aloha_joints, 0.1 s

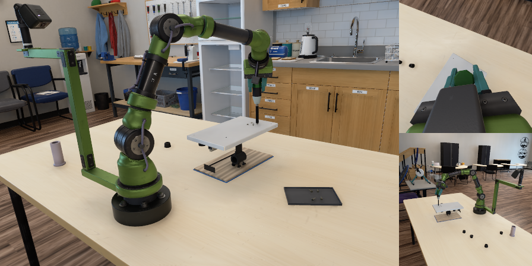R joints 15 19 -7 85 21 68 -92, 520 -77 1038, 51 35 -78, 58 -81 2, 36. Camera -481 -666 1258, 71 63 -32, 65 -76 -6
[0.268, 0.336, -0.115, 1.489, 0.358, 1.191, -1.609, 0.38]

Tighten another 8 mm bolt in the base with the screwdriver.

[0.270, 0.341, -0.113, 1.479, 0.355, 1.203, -1.607, 0.28]
